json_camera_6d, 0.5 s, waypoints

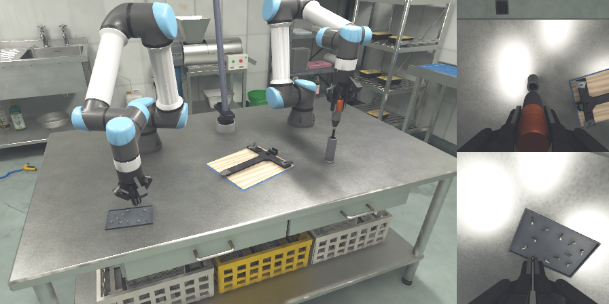R -304 154 1053, -2 78 62, -81 35 -47, 2. L 440 -186 1280, 0 88 48, -94 17 -31, 35. Camera 700, 0 -88 -48
{"right": {"position": [-0.304, 0.154, 1.053], "rotation": [0.590, 0.513, -0.623, -0.807, 0.352, -0.474], "gripper": 0.002}, "left": {"position": [0.440, -0.186, 1.280], "rotation": [0.349, 0.446, -0.824, -0.937, 0.166, -0.306], "gripper": 0.035}}

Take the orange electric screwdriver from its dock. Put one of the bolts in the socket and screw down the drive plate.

{"right": {"position": [-0.274, 0.137, 1.074], "rotation": [0.825, 0.385, -0.414, -0.564, 0.608, -0.558], "gripper": 0.000}, "left": {"position": [0.411, -0.242, 1.250], "rotation": [0.349, 0.449, -0.823, -0.937, 0.167, -0.307], "gripper": 0.000}}
